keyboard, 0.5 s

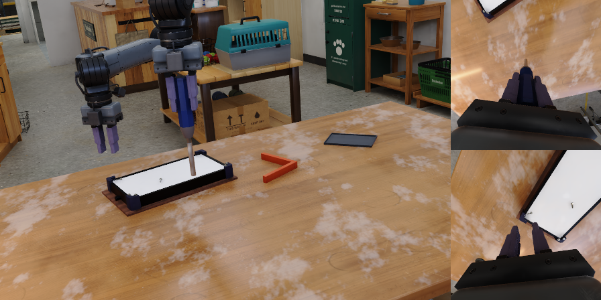R -360 452 1321, 0 100 0, 96 0 -27, 28. L -112 278 1046, 0 100 -1, 100 0 -8, 30. Base. Camera 583, -3 35 94, 100 10 0

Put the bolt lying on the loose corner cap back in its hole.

L> x30 B -15 127 -10.7
